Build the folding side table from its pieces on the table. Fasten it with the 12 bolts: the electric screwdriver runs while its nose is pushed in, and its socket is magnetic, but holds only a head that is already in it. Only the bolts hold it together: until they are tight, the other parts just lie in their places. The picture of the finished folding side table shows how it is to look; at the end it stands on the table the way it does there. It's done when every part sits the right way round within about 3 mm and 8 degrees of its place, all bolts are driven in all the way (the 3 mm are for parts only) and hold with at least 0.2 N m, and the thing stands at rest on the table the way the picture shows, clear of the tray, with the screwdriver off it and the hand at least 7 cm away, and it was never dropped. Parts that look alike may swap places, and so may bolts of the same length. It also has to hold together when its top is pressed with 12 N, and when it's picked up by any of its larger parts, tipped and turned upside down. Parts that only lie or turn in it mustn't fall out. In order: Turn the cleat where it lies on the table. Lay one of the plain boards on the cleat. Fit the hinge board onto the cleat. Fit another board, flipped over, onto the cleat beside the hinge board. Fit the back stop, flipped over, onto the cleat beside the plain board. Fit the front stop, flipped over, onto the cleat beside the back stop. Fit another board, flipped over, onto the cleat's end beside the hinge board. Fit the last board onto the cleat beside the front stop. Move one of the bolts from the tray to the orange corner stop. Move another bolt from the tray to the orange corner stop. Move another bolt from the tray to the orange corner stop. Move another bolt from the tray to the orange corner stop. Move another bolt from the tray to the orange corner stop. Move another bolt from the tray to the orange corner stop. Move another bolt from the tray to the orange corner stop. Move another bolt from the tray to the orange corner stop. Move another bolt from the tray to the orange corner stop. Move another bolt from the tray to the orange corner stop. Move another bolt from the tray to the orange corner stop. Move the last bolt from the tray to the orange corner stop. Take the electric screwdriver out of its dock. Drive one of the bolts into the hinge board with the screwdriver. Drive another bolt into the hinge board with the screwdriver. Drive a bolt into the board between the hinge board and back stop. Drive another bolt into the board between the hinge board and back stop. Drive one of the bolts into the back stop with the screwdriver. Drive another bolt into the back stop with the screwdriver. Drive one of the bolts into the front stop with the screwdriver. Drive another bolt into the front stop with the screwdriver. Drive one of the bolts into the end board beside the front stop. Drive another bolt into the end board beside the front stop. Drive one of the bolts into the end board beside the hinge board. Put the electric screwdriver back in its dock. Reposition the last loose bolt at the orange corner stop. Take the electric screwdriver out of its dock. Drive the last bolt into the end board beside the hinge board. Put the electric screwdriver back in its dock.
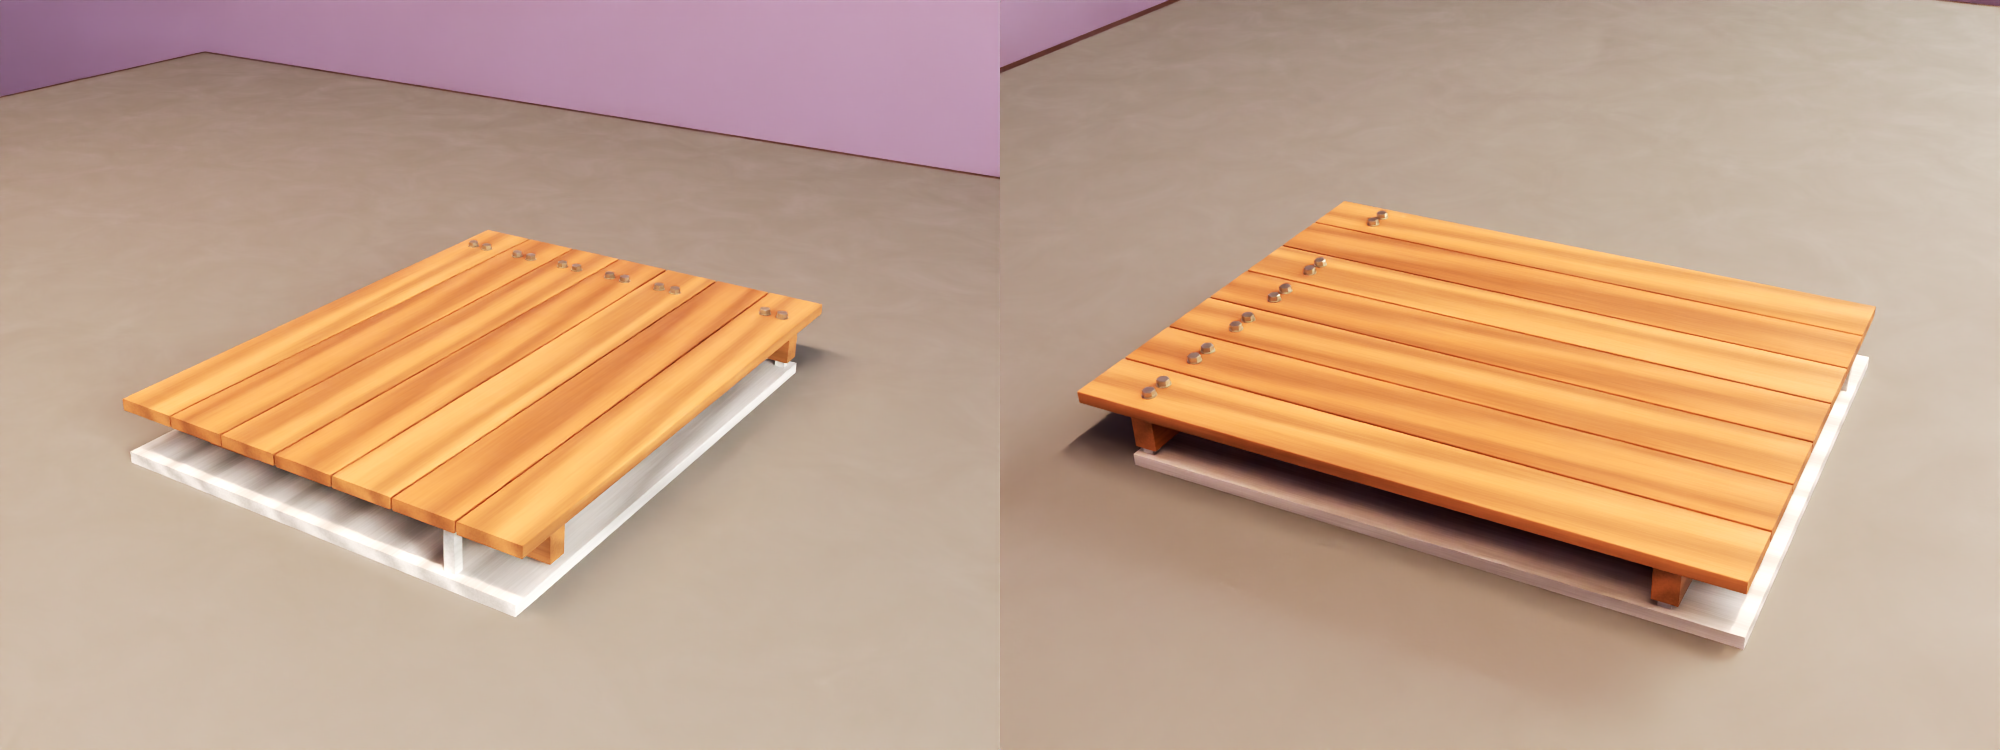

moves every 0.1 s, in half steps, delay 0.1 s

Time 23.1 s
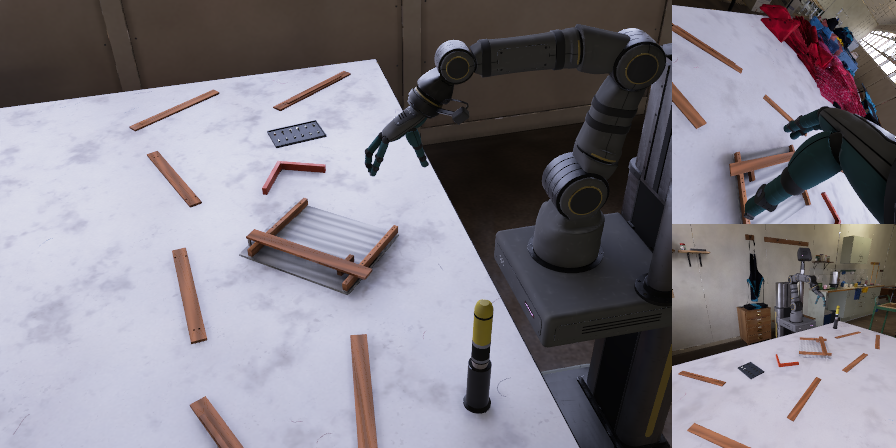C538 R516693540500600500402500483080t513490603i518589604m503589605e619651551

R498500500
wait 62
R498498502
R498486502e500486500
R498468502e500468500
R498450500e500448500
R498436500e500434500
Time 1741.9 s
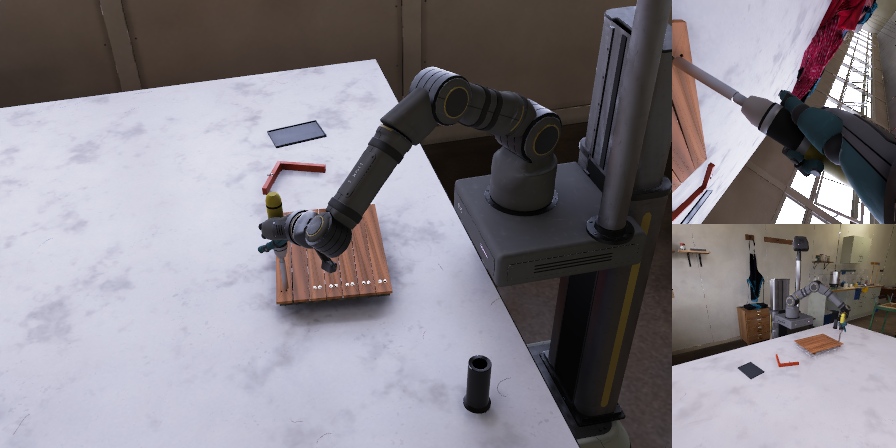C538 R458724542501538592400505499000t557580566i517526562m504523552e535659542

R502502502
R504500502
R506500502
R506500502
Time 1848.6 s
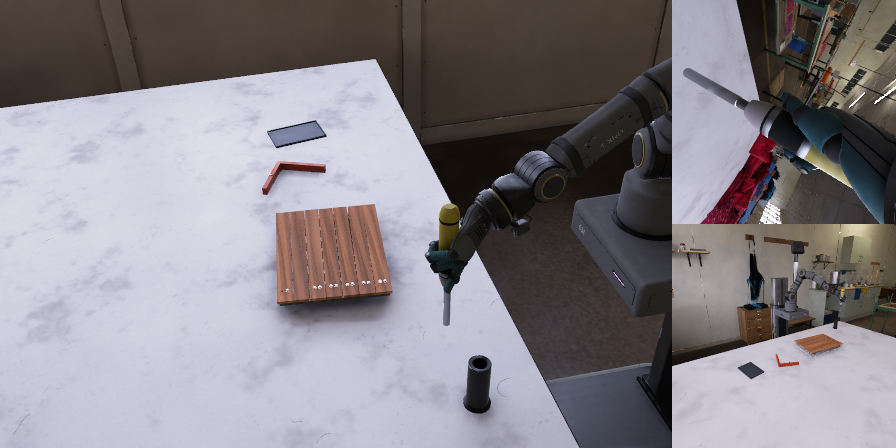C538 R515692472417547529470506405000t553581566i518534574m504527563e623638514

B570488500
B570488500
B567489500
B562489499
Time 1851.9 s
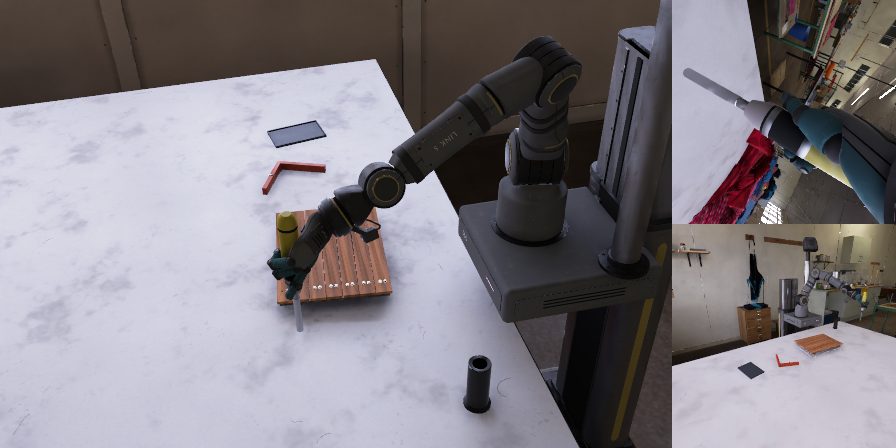C538 R461692472417547529470506405000t553581566i518534574m504527563e572637515

hold
hold
hold
hold
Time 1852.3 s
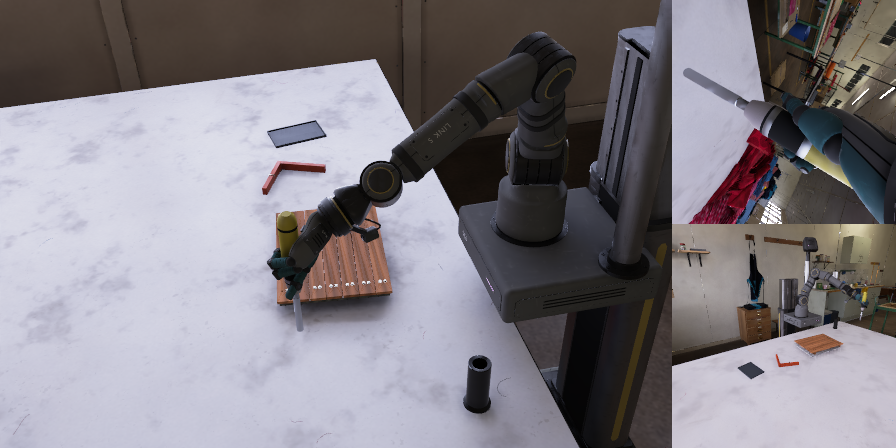C538 R461692472417547530470506405000t553581566i518534574m504527563e571636517

hold
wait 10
Re487494517
Re480492525
Re476490532
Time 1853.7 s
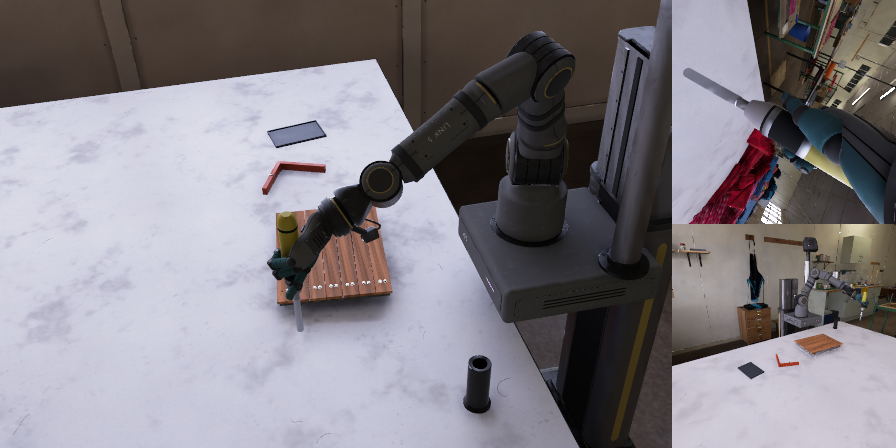C538 R461692472417547530470507405000t553581566i518534574m504527563e571636518

hold
hold
Rm500502491
hold
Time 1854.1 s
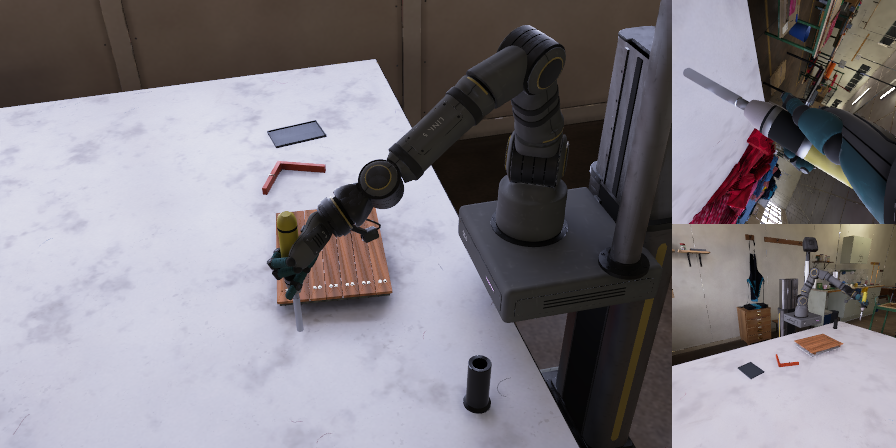C538 R461692472417547530470506405000t553581566i518534574m504527562e568635522

hold
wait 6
Re509502487
Re516506477
Re522508470
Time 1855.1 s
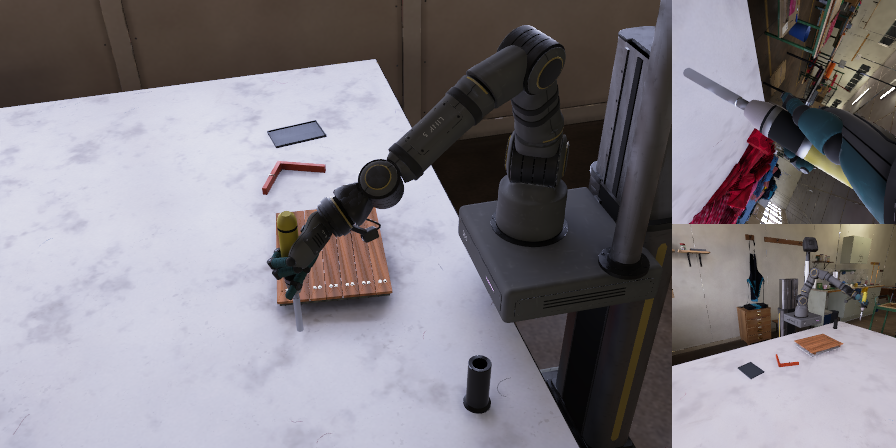C538 R461692472417547530470506405000t553581566i518534574m505527562e568635522

Re522510470
Re518510475
Re515508479
hold
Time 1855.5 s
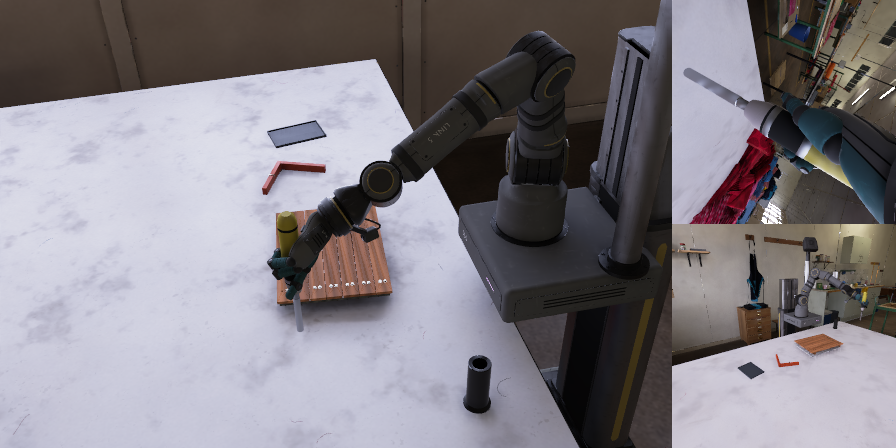C538 R461692472417547529470506405000t553581566i518534574m505527562e571636517

Re509506487
R497494512496504500500
R494488526490510503500e506496506
R489476551476520506500e506486526
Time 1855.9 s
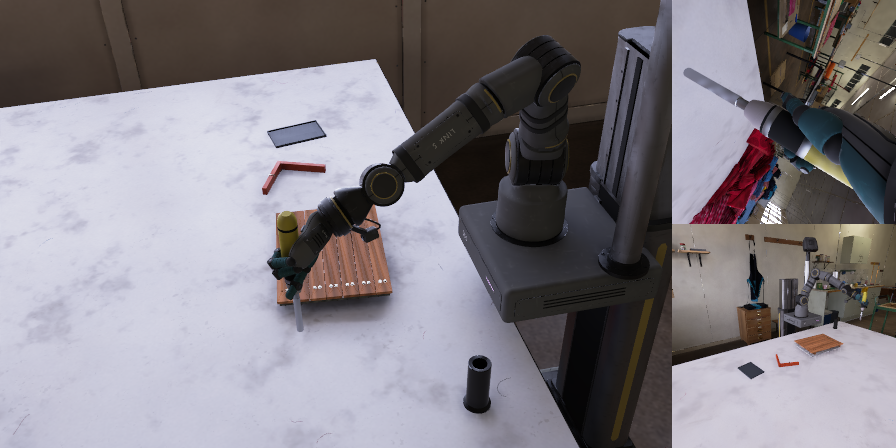C538 R461692472417547530469506405000t553581566i518534574m505527562e573637516

R487466577464530508500
R487460599455538509500
R486458615449542510500i500498492
R486460623445544510500
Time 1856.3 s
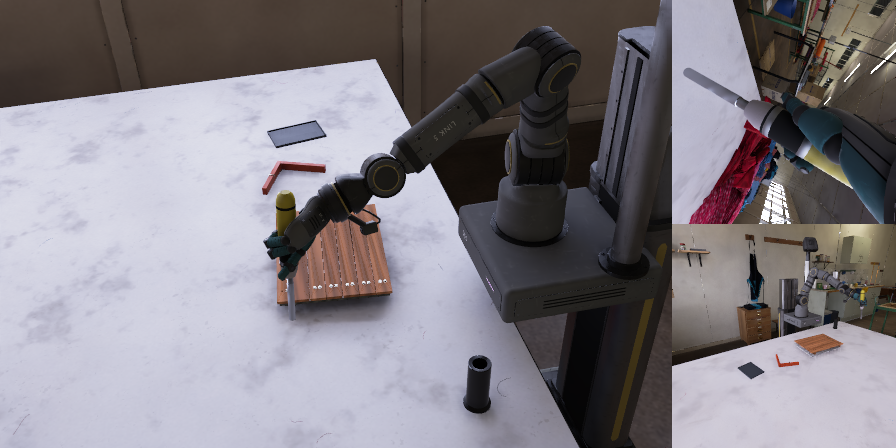C538 R460688481419548533458491410000t553581566i518534574m505527562e573634521

R487464627442544508500
R489470631442544506500
R489476633440544506500
R493484635440544504500
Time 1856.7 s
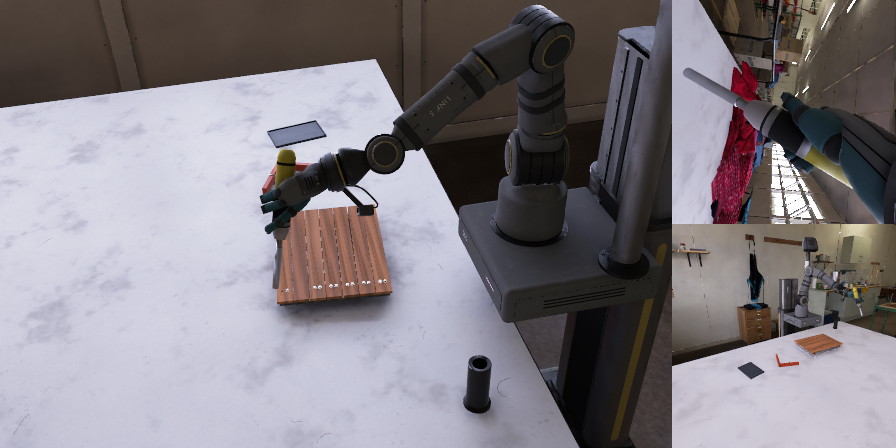C538 R458682503425556536438461432000t553581566i518533574m505526562e573630537

R493492635440544502500
R495500637440542500500
R493506637440542500500e502500564
R495514639440542498500
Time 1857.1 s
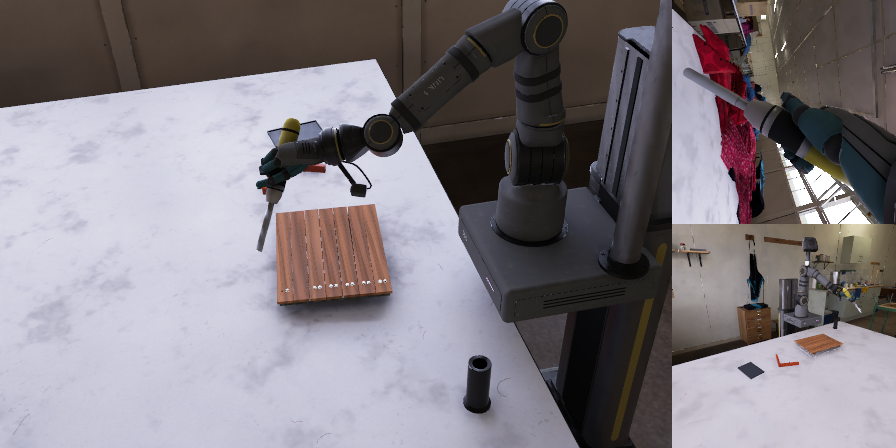C538 R457681521431564533428444459000t553581566i518533574m505526562e573629547

R497518638442544496500
R499524634444542496500e505506542
R501530628445542494500
R502538624447540494500e501504514
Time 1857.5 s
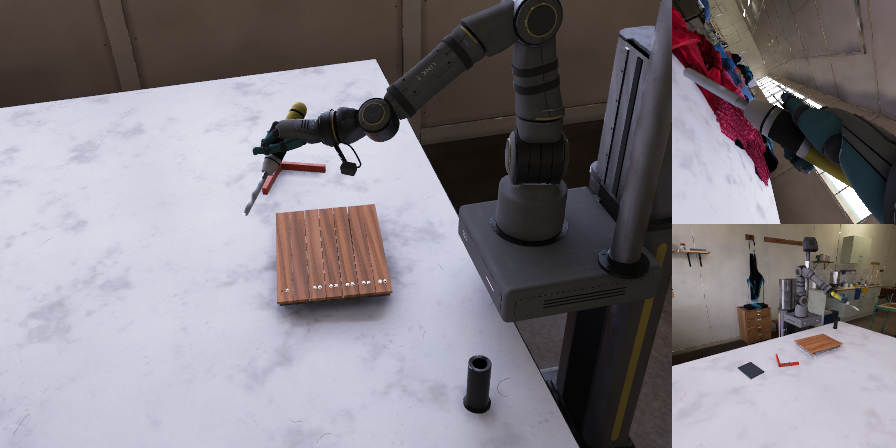C538 R457683541438574526422437495000t553581566i518533574m505526562e574630556

R504546620449540491500m500502491
R506550618453540491500
R506552612455538491500
R507554606457538491500e480508529
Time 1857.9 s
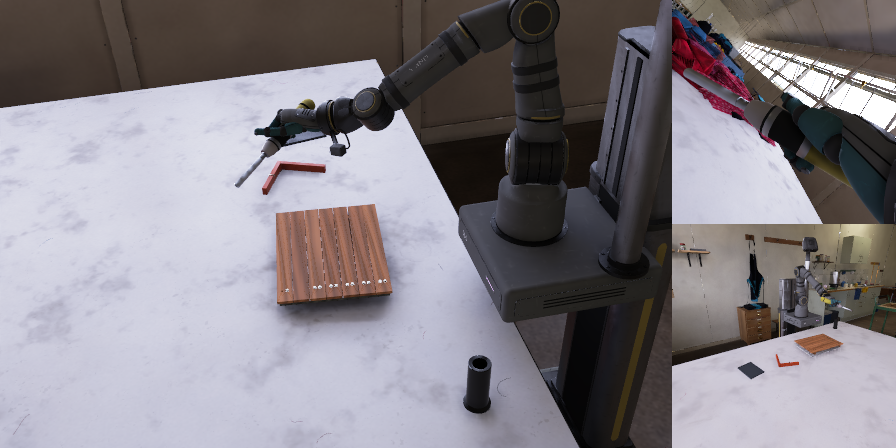C538 R458691562446583515423445532000t553581566i518533573m505526561e573631559

R507556604459536491500
R509560600463536488500
R513564595465536488500
R514564591469536486500
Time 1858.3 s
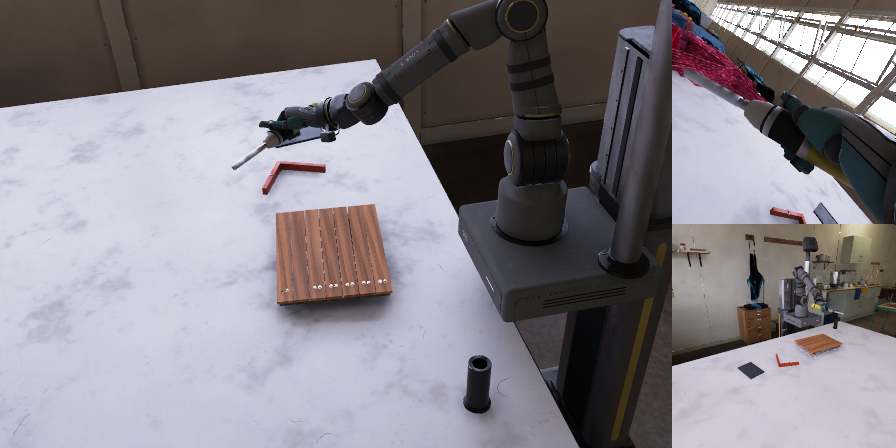C538 R460699576452587507429456555000t553581566i518533573m505526561e571632565

R516566587469536486500
R516566585471536486500
R518566585473536486500
R520564583475536486500
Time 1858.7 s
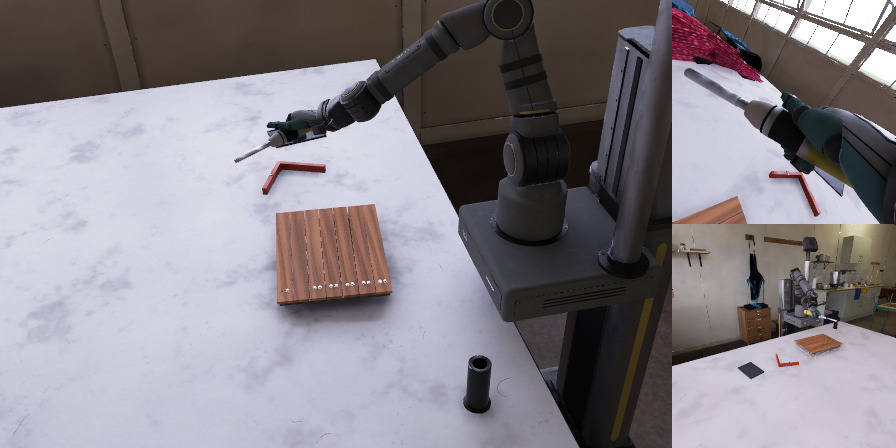C538 R462711591459591500440474576000t553581566i518533573m505526561e567638576

R521564579477536486500
R523562575479534485500i500498492
R525562570481534485500
R527560568483534485500
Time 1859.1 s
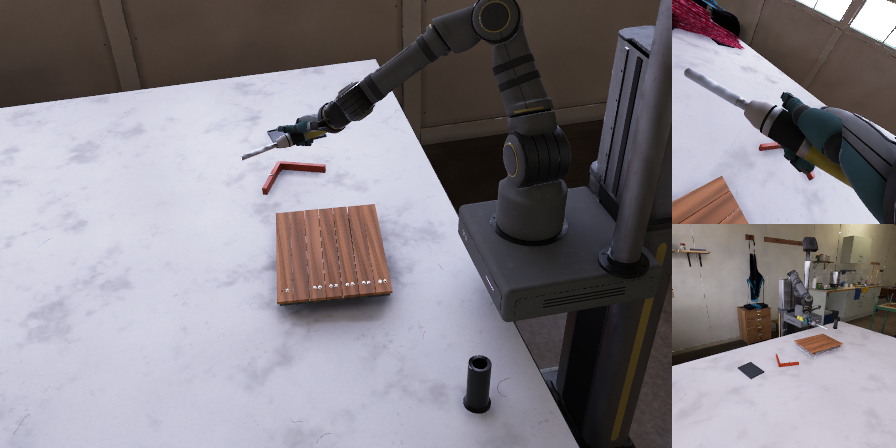C538 R465720602465594495453487587000t553581566i518533573m505526561e565641581

R529560566485536485500m500502491
R531558566487536485500e482540537
R531558566489536485500
R533556566491534485500
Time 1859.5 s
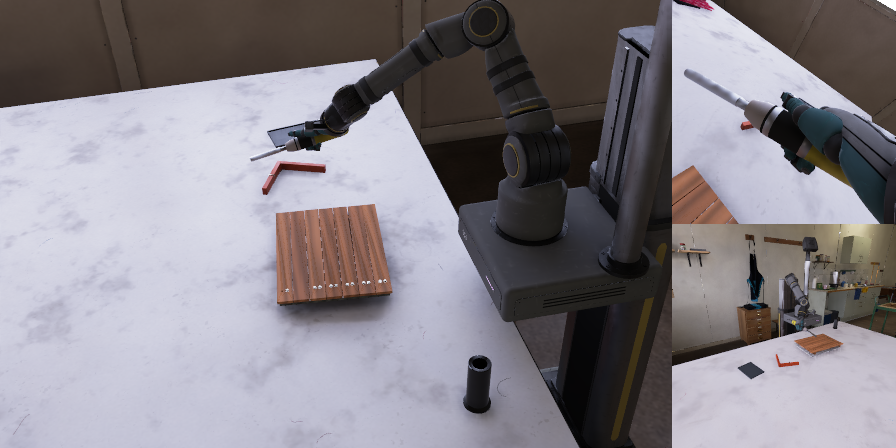C538 R470731613472596493471499596000t553581566i517532573m505525560e561648588

R533554568493534484500
R533552566497534484500
R533550566499534484500
R537550566501536484500
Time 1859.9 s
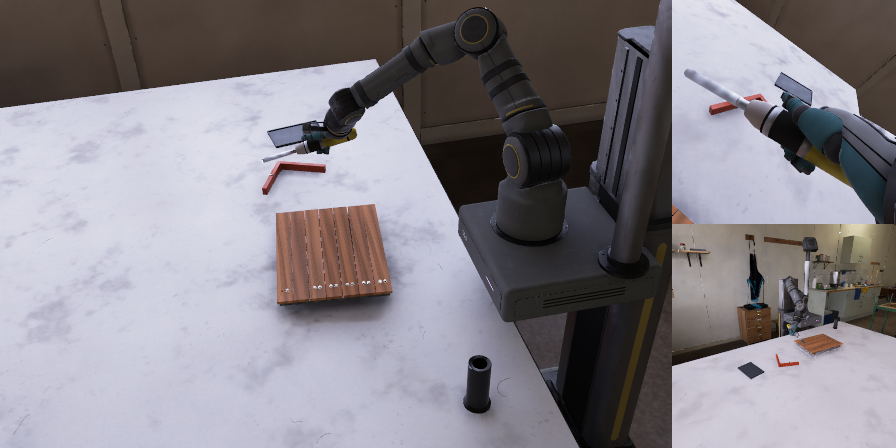C538 R476740624479598493490505599000t553581566i517532573m505525560e558654592

R537548566501534484500
R532552560503530486500
R523556551503524488500e475550520
R510558535503518492500
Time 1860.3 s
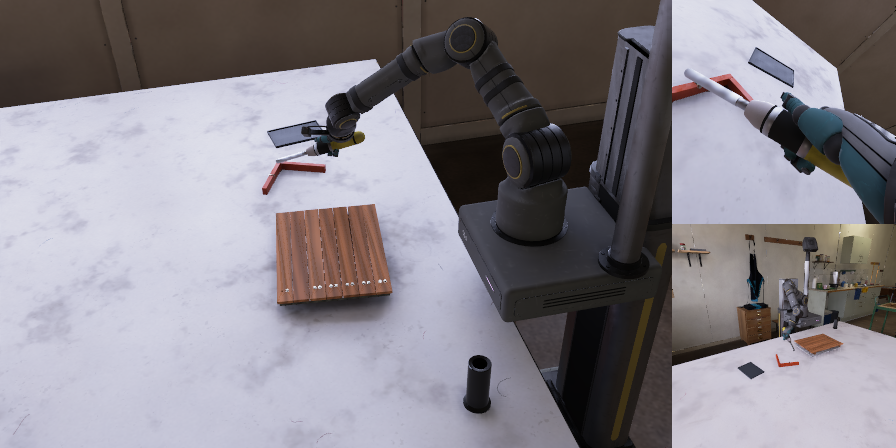C538 R481748634486599496507505600000t553581566i517532573m505525560e554661595

R497558520
R491546509
R490532503
R494516498500500500500
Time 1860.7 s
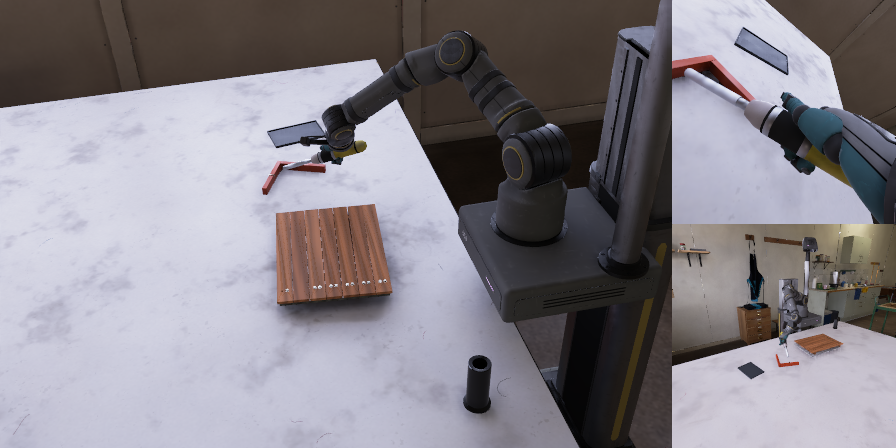C538 R481757638489599498514503599000t553581566i517532573m505525560e550668597

hold
hold
hold
R500498500
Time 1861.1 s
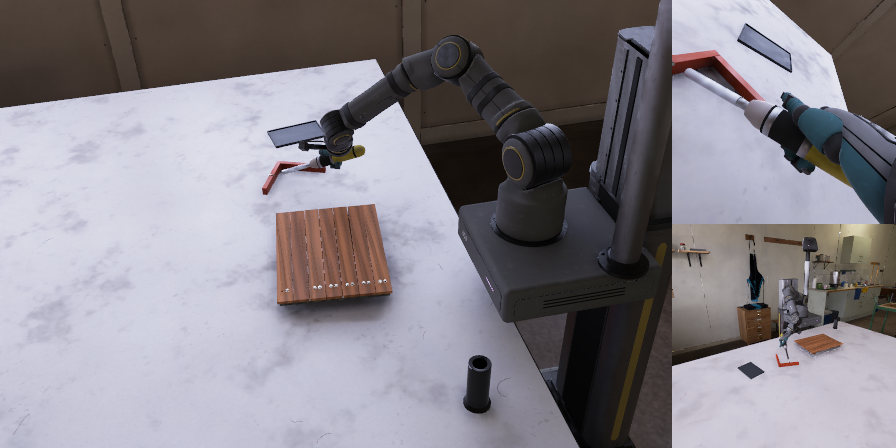C538 R481758638489599498514503599000t553581566i517532573m505525560e550668597

hold
R500498500
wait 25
R498498498
R494500498500500502500
R490502499
R488504499502500502500
R488504499502498502500
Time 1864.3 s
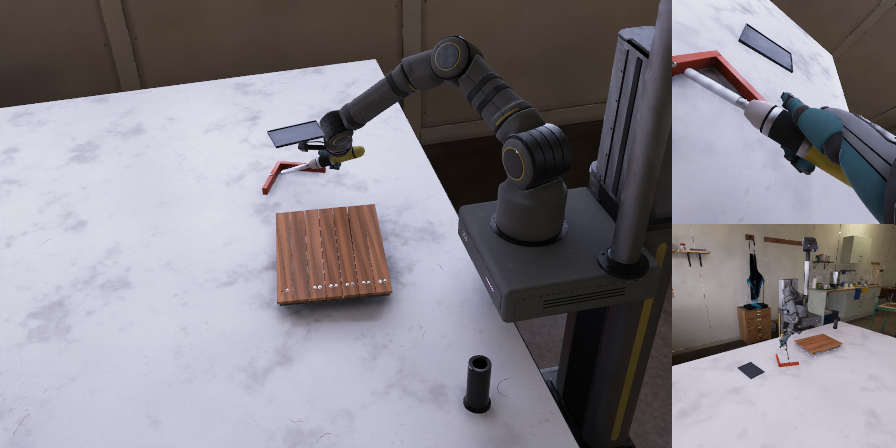C538 R480759638488599498514504599000t553581566i517532573m505525560e549669597

R486502499
R486502501
R484502501
R486502501
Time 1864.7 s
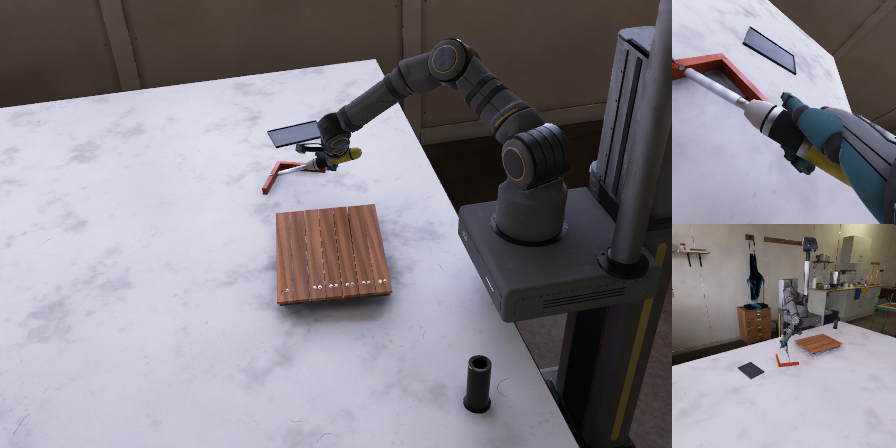C538 R478760638488599499513503599000t553581566i517532573m505525560e548670597

R486500501
R490498501
R492498501
R494498500
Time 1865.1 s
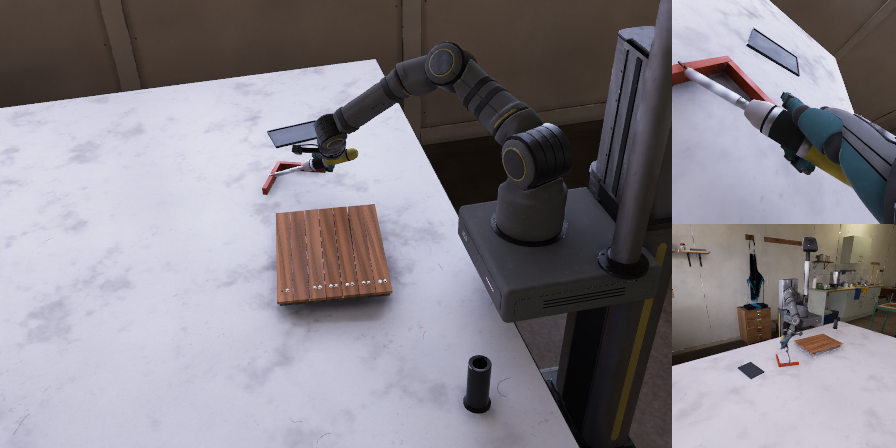C538 R476760638488599499513503599000t553581566i517532573m505525560e546672596

R496498500
R496498500
R496498500
R496498500
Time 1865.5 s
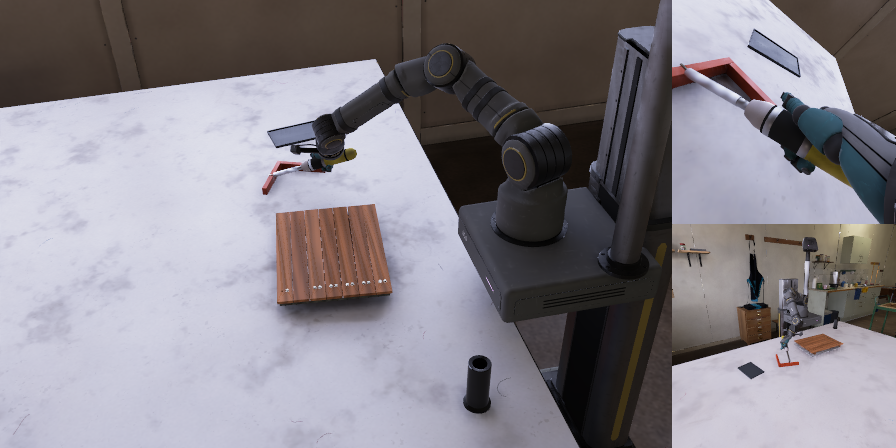C538 R475760638488599499513503599000t553581566i517532573m505525560e546672596

R496498500
R500496498i501498492
hold
hold
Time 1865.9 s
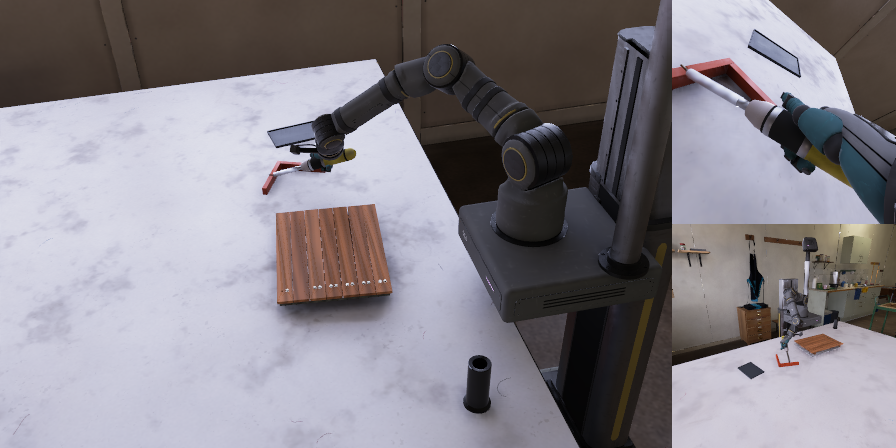C538 R475760638488599499513503599000t553581566i518532572m505525560e546672596

Rm500503491
R500498500
hold
hold
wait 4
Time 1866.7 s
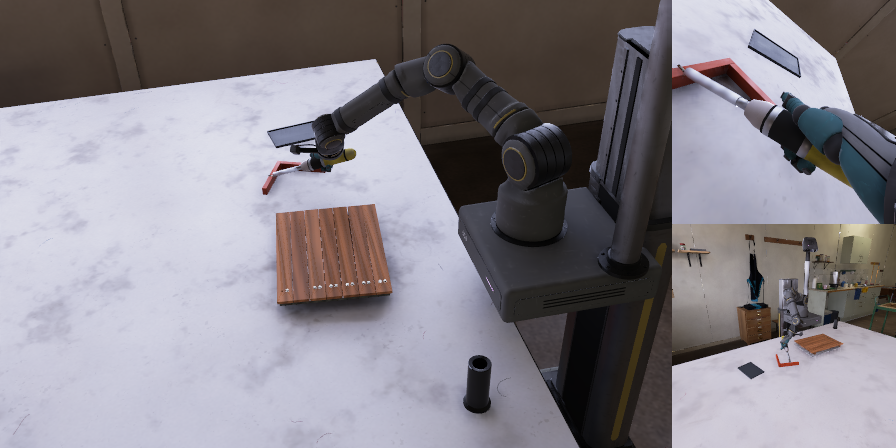C538 R475760638488599499513503599000t553581566i518532572m505525560e546672596

hold
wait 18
R500496498500502500500
R500496496
R500498494
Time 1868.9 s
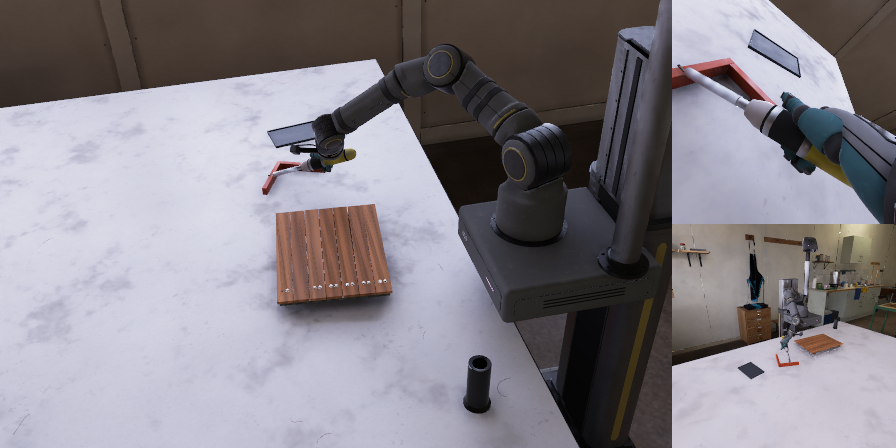C538 R475760638488599499513503599000t553581566i518532572m505525560e546672596

hold
R500502498
R500502502
R500502502
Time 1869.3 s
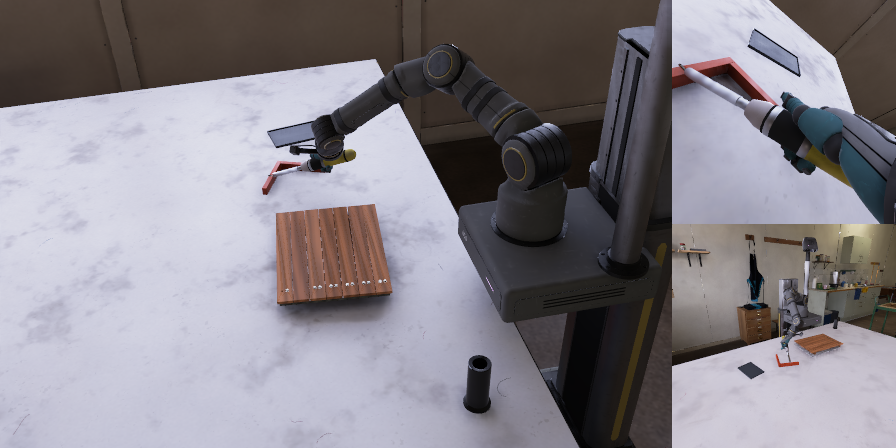C538 R475760638488599499514503599000t553581566i518532572m505525560e546672596

R498502500
hold
R500506498500500504500
R502518500505500514500
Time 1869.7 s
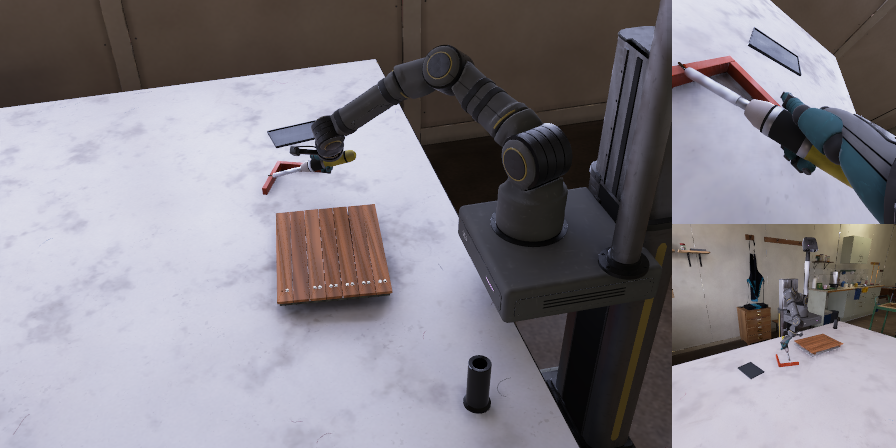C538 R475761638487599499514503599000t553581566i518532572m505525560e545673596

R504532502508500526500m500503491
R502542500510500535500i500499492
R500542498502500536500
R497528492486502529500
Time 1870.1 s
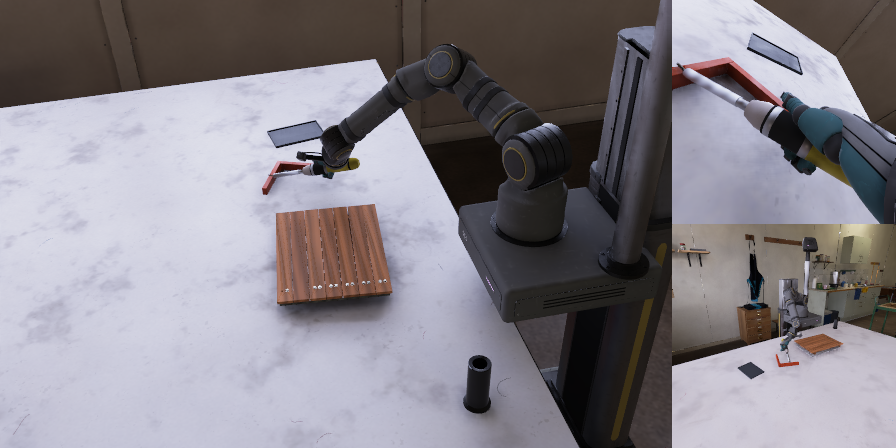C538 R475766638475597503513500599000t553581566i518531572m505525559e546672597

R495514490469506520500m500503491
R495502488457508515500
R493496488453508511500
R493492486451506511500
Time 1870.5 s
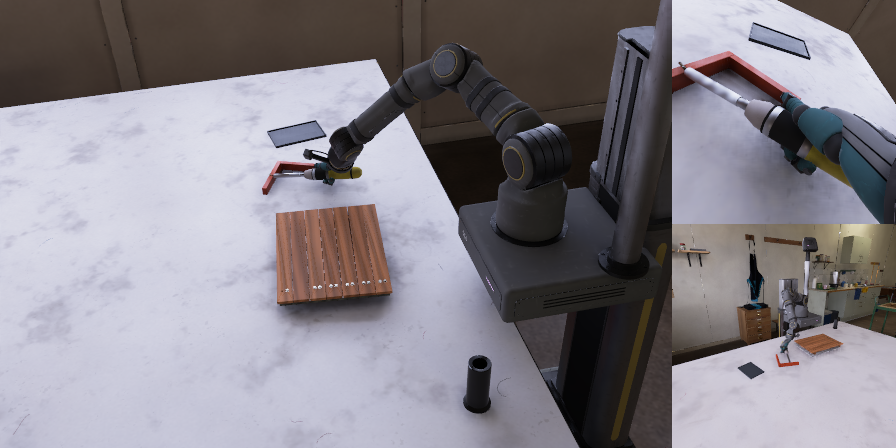C538 R474768636462592488516520597000t553581566i518531572m505524559e551674600

R493492486449506512500i500499492e542534533
R493490486449506512500
R493490488447506512500
R493488488449506512500
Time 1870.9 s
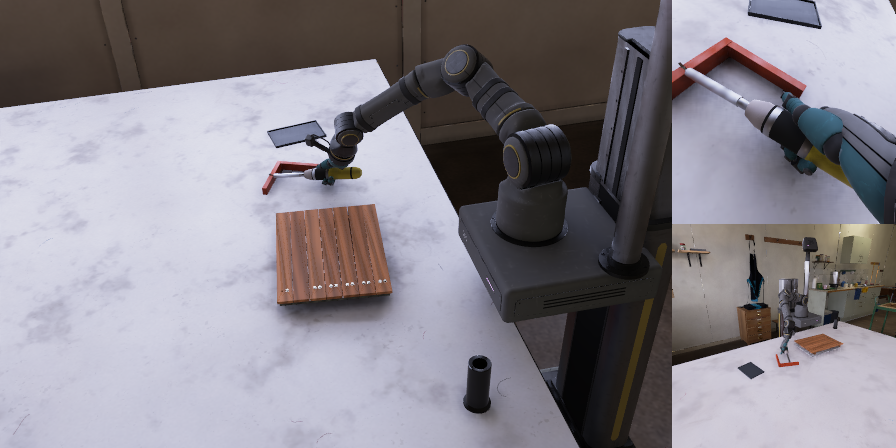C538 R473767634456584469517542589000t553581566i518531572m505524559e556677604

R493488488449506512500
R493488488449506512500
R495488490453504511500
R496490494466502508500
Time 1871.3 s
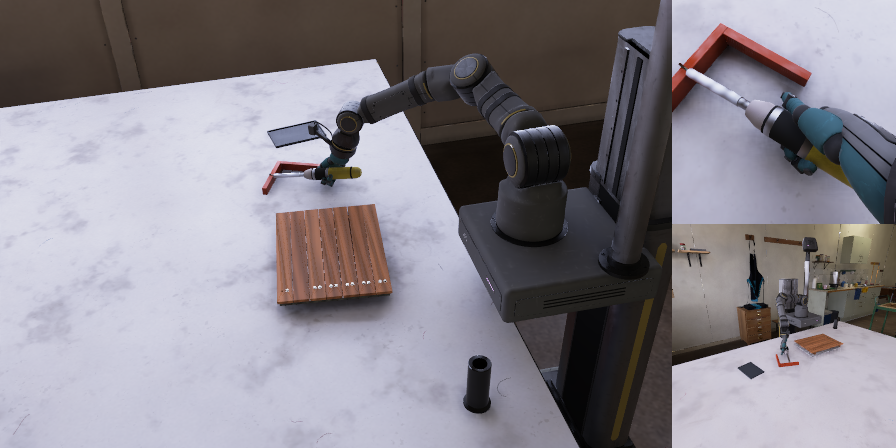C538 R472766632450570450517565574000t553581566i517531572m504524558e561684607

hold
R498496498
hold
hold
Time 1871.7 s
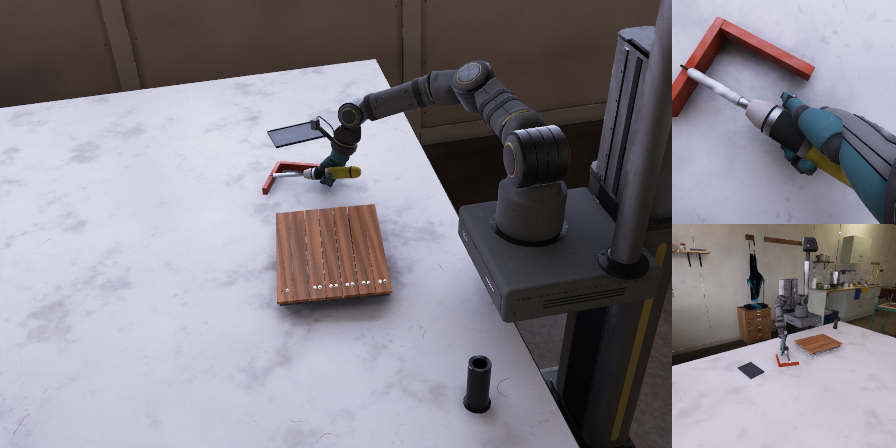C538 R472765631447563443515574566000t553581566i517531571m505524558e562689608

hold
hold
R500498498500500498500
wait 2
R500498500
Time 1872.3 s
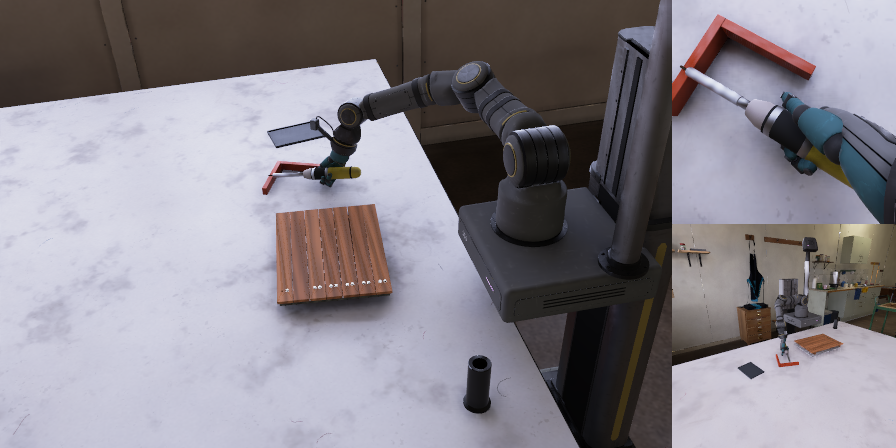C538 R472765631448562442515574566000t553581566i517531571m505524558e562689608

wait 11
R502498498
R504496498
R508494497
R512486495
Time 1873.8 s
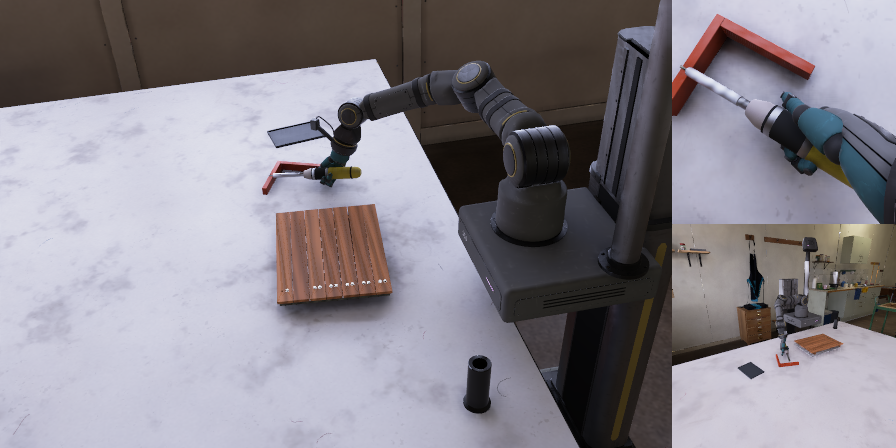C538 R472764631448562442515574566000t553581566i517531571m505524558e562689608

R512474495
R510462495e518480503
R506458498
R504462498
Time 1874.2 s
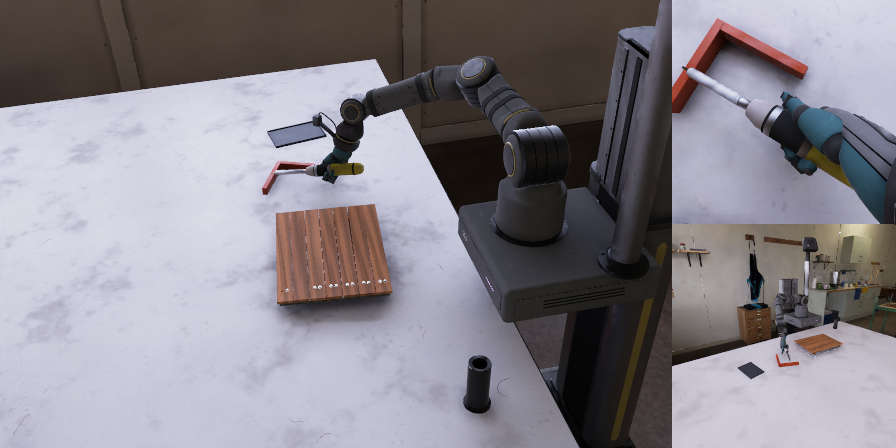C538 R474761630448563442516574566000t553581566i517531571m505524558e564686609

R502474498
hold
hold
hold
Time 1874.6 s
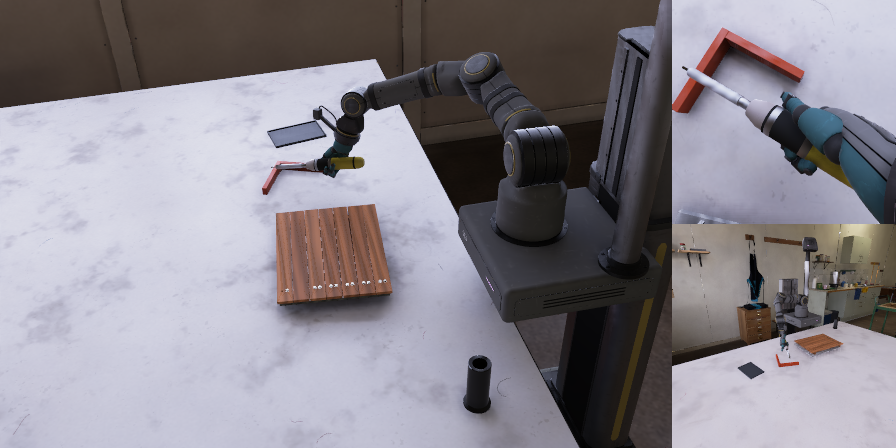C538 R474757630448563442516574566000t553581566i517531571m505524558e566684609

hold
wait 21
R500496498502500500500
hold
hold
